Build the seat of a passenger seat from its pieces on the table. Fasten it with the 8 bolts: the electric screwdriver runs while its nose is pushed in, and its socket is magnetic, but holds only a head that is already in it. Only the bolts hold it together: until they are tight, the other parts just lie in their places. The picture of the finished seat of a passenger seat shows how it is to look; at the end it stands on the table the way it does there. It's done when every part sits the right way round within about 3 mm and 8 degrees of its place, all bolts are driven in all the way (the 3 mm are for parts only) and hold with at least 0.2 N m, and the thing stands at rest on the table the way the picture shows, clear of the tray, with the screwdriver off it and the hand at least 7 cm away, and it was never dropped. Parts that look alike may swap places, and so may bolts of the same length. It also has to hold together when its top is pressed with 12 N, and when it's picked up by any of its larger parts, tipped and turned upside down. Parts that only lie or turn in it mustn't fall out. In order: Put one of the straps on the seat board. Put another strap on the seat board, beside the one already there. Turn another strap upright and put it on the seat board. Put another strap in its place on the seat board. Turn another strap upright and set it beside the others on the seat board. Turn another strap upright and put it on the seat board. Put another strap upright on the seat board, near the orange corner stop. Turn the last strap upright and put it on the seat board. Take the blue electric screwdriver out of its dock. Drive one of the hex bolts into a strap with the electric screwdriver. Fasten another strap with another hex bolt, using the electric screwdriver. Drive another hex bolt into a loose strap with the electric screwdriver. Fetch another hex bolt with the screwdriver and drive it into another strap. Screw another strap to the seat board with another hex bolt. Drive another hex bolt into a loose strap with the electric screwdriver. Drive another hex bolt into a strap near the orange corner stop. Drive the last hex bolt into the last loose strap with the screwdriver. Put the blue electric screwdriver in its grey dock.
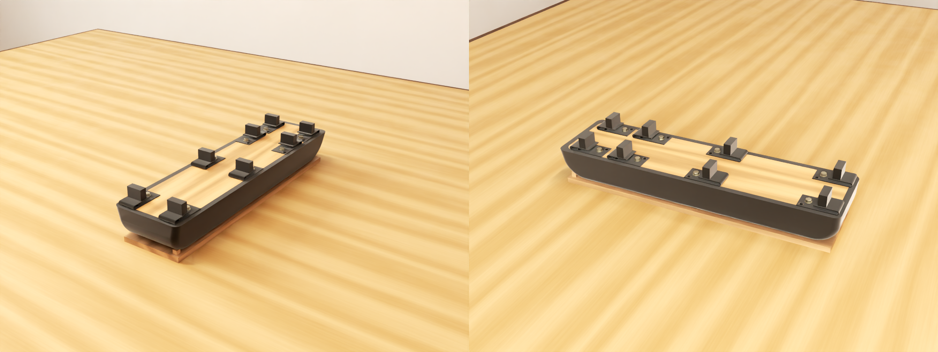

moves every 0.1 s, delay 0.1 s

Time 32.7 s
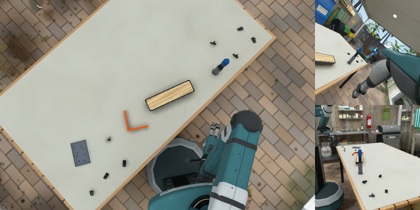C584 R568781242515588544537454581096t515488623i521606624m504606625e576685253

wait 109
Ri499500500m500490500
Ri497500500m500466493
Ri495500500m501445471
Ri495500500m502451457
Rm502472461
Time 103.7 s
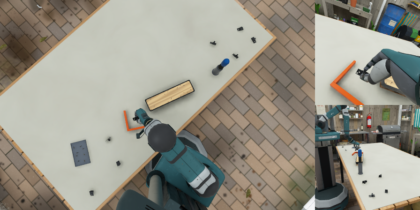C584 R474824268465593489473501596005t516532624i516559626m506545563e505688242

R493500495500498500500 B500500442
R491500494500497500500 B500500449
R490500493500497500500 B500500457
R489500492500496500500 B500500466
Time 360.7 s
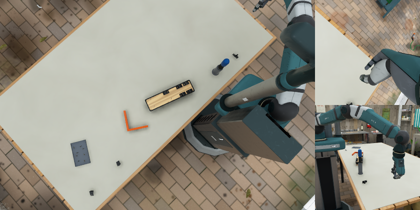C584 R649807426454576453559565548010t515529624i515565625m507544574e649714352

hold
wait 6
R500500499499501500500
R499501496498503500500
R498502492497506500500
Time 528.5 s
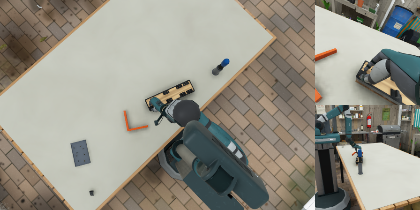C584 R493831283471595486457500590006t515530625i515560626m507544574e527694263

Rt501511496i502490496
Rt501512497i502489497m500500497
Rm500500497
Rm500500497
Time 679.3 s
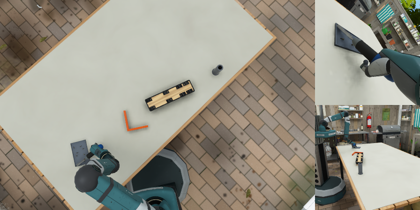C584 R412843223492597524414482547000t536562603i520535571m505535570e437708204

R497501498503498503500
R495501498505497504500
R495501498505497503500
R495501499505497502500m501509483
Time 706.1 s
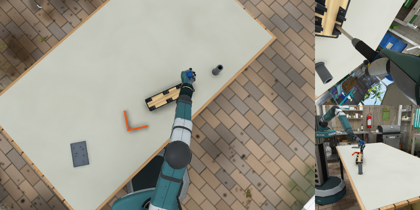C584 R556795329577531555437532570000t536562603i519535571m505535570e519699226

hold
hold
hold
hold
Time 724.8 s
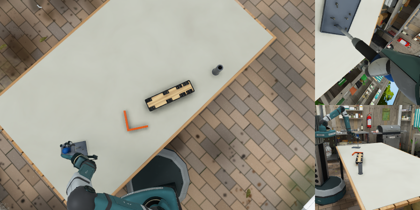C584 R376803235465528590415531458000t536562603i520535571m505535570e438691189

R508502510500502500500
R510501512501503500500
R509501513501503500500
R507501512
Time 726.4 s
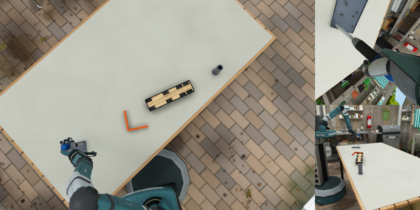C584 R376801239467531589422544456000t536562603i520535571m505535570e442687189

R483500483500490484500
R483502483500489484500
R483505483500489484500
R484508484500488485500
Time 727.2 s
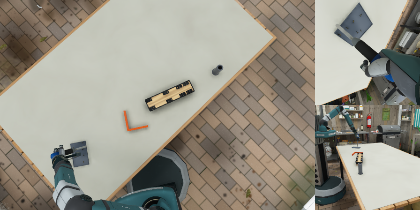C584 R361807227456546577468572439000t536562603i520535571m505535570e437688182

R483513484499487486500
R484512483499487486500
R485512484499487486500
R484516484499487486500
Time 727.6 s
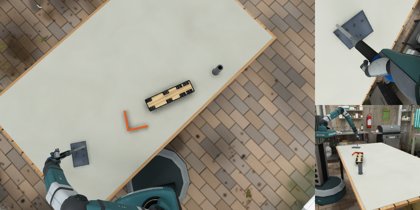C584 R354814220452555568496576436000t536562603i520535571m505535570e432694181

R484520485499487486500
R483522485498486486500
R483522485498486487500
R484522485498487488500
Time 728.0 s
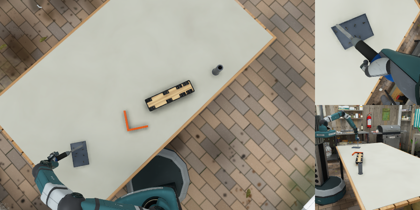C584 R347823213452566558524573437000t536562603i520535571m505535570e425705179

R485521486498487488500
R488516489498490491500
R492510493499494494500m500509483
R497504497499497497500
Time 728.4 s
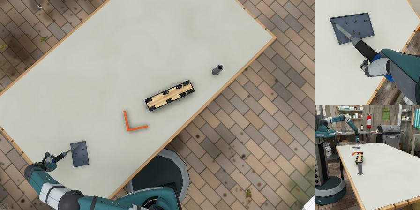C584 R341832208453574548545567441000t536562603i520535571m505535570e419721177

hold
R500499500
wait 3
R501498500500500499500
hold
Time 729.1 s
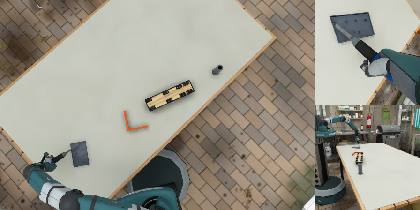C584 R340832207454575547547566441000t536562603i519535571m505535570e418724177

Rm501509483
hold
Ri502510485
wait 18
Ri501510486
hold
hold
hold
hold
hold
hold
hold
hold
hold
hold
R501499500
R505500502500500499500i502510486
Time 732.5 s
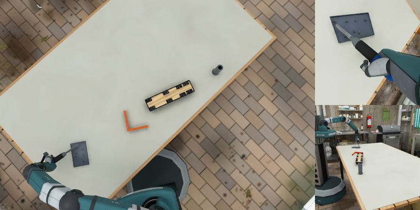C584 R340832207454575547547566441000t536562603i519535571m505535570e418724177

R508501504
R508504504
R507507503500501499500
R506507503
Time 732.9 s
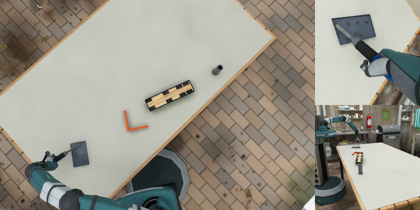C584 R342833209454575547547566441000t536562603i520535571m505535570e419723178

R504505503
R503502504500501499500
R503500504
R503501504499501497500
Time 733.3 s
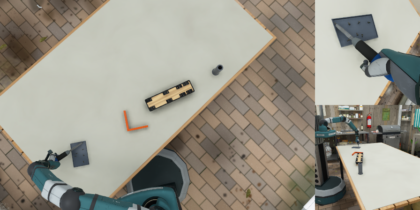C584 R344836210455576548547565441000t536562603i520535571m505535570e419724179

R502503504499501496500
R501505504498501495500
R499506503498501494500
R499506502498501493500
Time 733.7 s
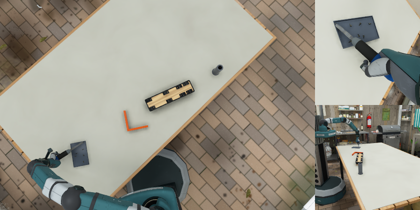C584 R345838212460578547549562439000t536562603i520535571m505535570e419729180

R499506501498501494500
R500504501499500496500
R501502501499500497500
R502501502
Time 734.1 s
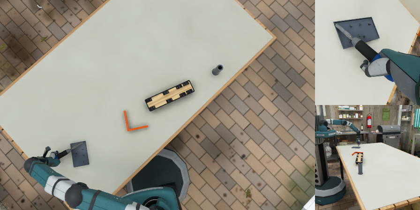C584 R345841213467582546553556437000t536562603i520535571m505535570e418739180

R503502503
R504502503
R505503503
R505502504
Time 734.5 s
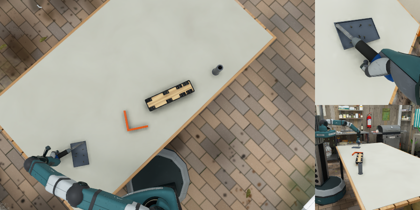C584 R345841213468583545553555436000t536562603i520535571m505535570e418741181

R505502504
R504502503
R504502503
Ri501510485
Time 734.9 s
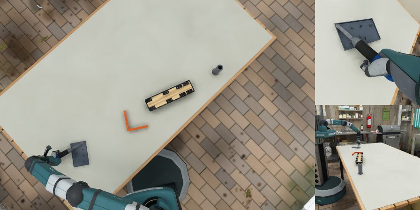C584 R346842214469583545553555436000t536562603i520535571m505535570e418740181

hold
hold
hold
R500500501
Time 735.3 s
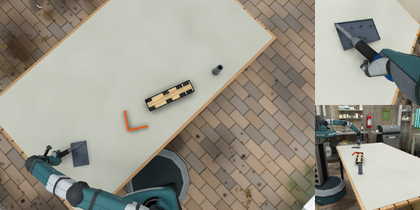C584 R347842214469584545553555436000t536562603i519535571m505535570e418740181

R498498500m501509483
R498497499
R497496499
R497496498
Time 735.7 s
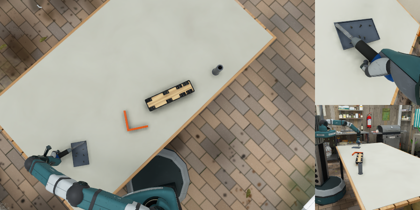C584 R346842214469583545553555436000t536562603i519535571m506535570e418741181

R497496497
R497492497501500502500
R496488496501501503500
R495484493502502505500i502510486
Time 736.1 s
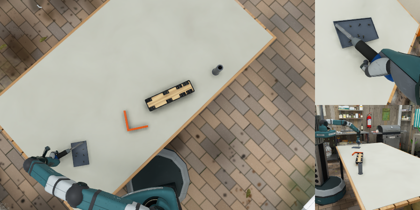C584 R344840213467582546553557436000t536562603i519535571m506535570e418739180

R494482490502502507500
R495484490502502506500
R496489492501502505500
R498494495
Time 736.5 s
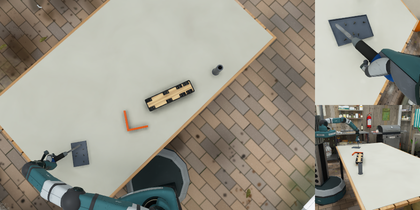C584 R342833209461578549545563437000t536562603i520535571m506535570e418727178

hold
hold
hold
R500499500
hold
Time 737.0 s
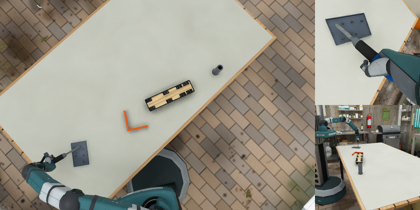C584 R341832208459576550543564437000t536562603i520535571m506535570e418725177

Ri501510486
hold
hold
hold
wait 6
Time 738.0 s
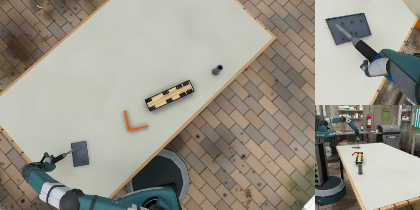C584 R341832208459576550543564437000t536562603i519535571m506535570e418725177

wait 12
Rm500509483
hold
hold
hold
hold
hold
Rm501509483
hold
hold
Ri502510486
hold
hold
hold
hold
hold
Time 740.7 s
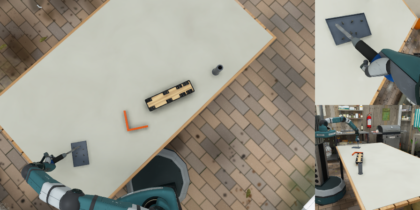C584 R341832208459576550543564437000t536562603i520535571m505535570e418725177

hold
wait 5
R502498501500501499500
R506495503500502500500
R512490506500503501500
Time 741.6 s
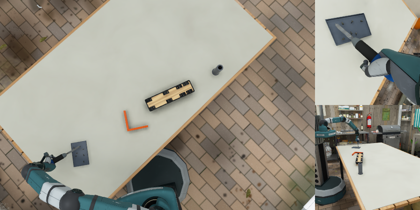C584 R341832208460576551542564436000t536562603i520535571m505535570e418725177

R522483509501505502500
R531480513501507503500
R539480517501509505500
R544482520501511505500
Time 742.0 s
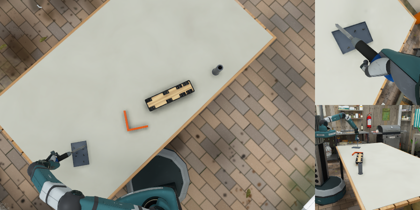C584 R351825213460574555533567434000t536562603i520535571m505535570e422712179

R547486521501512505500i501510485
R547489520501512505500
R547490521501512505500
R547489522502513505500
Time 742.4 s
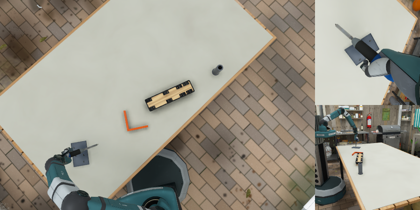C584 R371820222464569563515571431000t536562603i519535571m505535570e432696184

R547489522502514505500
R547489522502514505500
R547490522502514505500
R547490523502515505500
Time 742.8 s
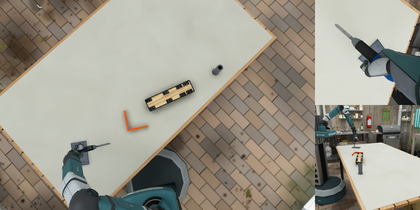C584 R391815232471564572495574432000t536562603i519535571m505535570e442685188

R547490524502515505500
R546490525503515505500
R546490525503515505500
R546490524503516505500
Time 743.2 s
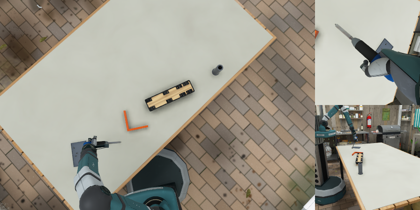C584 R411811242482559579473574439000t536562603i519535571m505535570e453679192

R546489523503517505500
R546488523503517505500
R546489524503517505500
R547490524504517505500i502510486
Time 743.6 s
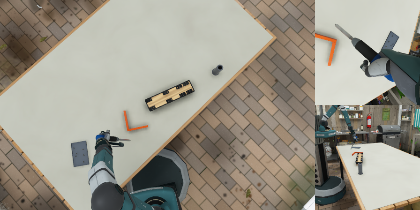C584 R430806251497554584453573451000t536562603i519535571m505535570e463674196

R547490524504517505500
R548490524504517505500
R548490523504517505500
R549490523504517504500
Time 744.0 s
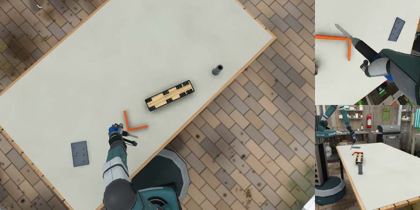C584 R450802261513549586437571469000t536562603i520535571m505535570e473671199

R549489523505517504500
R549488524505517504500
R548489523505517504500
R548490523505516504500
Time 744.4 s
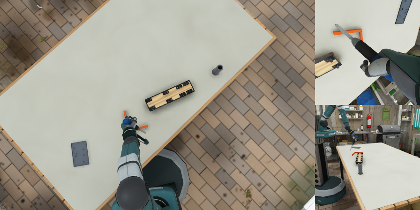C584 R471797271531545584426567491000t536562603i520535571m505535570e483670201

R548490523506516504500
R548490524506516504500
R548491525506515504500
R547491525506515504500
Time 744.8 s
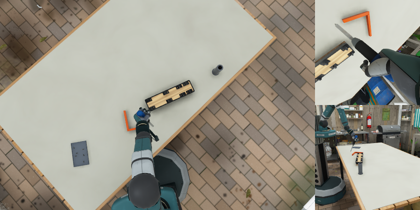C584 R491793281546541579422561514000t536562603i520535571m505535570e491670203

R547491525506514504500
R547491524506514503500
R548490524506513503500
R548490524506513503500
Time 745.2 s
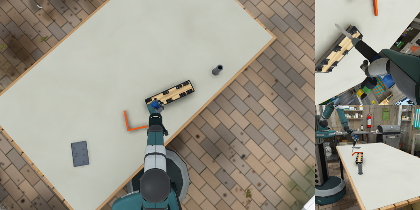C584 R511790291559537572424554535000t536562603i520535571m505535570e499672206

R548490524507513503500
R548491523507512503500
R548491524507512503500
R547492524507511503500
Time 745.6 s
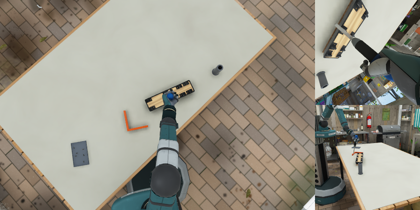C584 R532786301570533564429546554000t536562603i520535571m505535570e507675210

R546493523507510503500
R544496522507509502500
R541502521506508502500
R535508519505507502500
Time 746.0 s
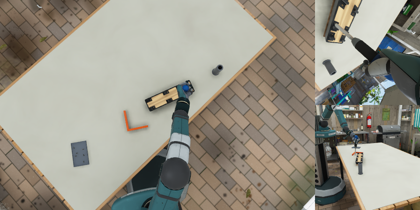C584 R552783310578529556437537568000t536562603i520535571m505535570e515680214

R525512514504505502500
R515512509503503501500
R506509504
R500505502
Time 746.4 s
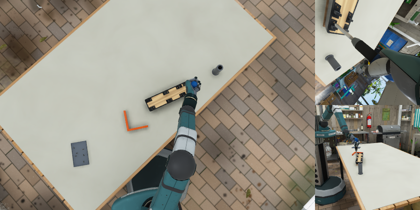C584 R562788315581527552441532574000t536562603i520535571m505535570e521688219

hold
R499500501500500501500i501510486
hold
hold
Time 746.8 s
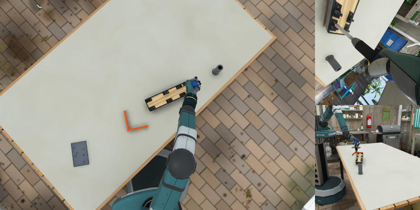C584 R562790315581528552441532574000t536562603i520535571m505535570e521690220

R498499500499500501500
hold
hold
R500499500500500501500
hold
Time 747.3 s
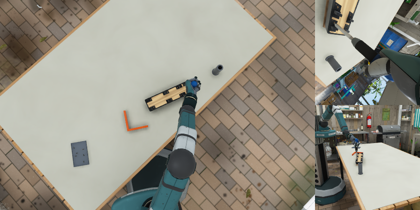C584 R562790315580528552441531574000t536562603i519535571m505535570e521690220

hold
hold
hold
hold
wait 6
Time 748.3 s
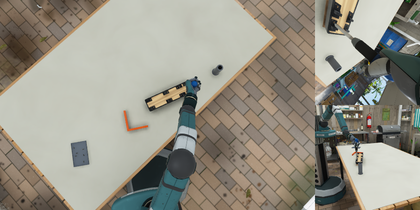C584 R562790315581528552441531574000t536562603i519535571m505535570e521690220

hold
hold
hold
hold
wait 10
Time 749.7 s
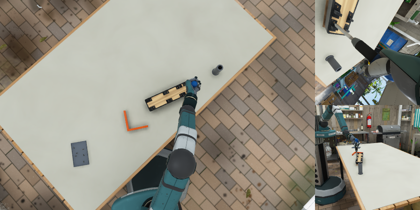C584 R562790315581528552441531574000t536562603i519535571m505535570e521690220

hold
hold
Ri502510486
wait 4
R498500500
R498502500
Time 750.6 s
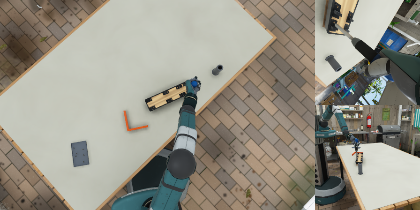C584 R562790315581528552441531574000t536562603i520535571m505535570e521690220

R497504501
R497505501
R498504501
R499504500
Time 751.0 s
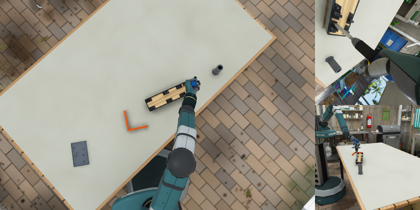C584 R561791316580528552441531574000t536562603i520535571m505535570e521691221

hold
R499502499
hold
hold
hold
